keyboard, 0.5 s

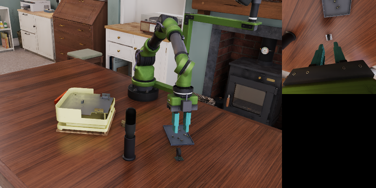R 164 484 828, 3 99 -12, 98 0 22, 30. Camera 1362, 2 40 92, 100 -5 0

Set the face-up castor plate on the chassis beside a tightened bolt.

> d1 f7 s1
